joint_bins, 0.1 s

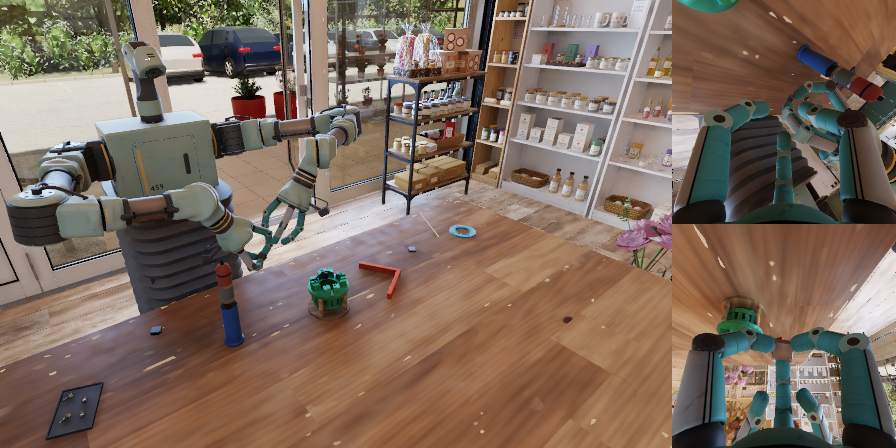R joints 93 18 -97 109 -105 57 107, 429 108 912, 0 56 -83, -86 43 29, 20, tips 0 -19 131, 16 8 132, -16 8 132. L joints 104 57 -102 117 -82 68 1, 433 152 962, 0 -56 -83, 84 -45 31, 39, tips 0 27 147, 24 -13 147, -24 -14 147. Torso joints 302. Base. Camera 1252 -254 1460, -72 52 -46, 59 81 -1

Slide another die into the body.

128 128 128 128 128 128 128 10 128 128 128 128 128 128 128 128 128 128 127 128 128 128 127 129 70 128 128 128 128 128 128 128 128 128 128 128 128 128
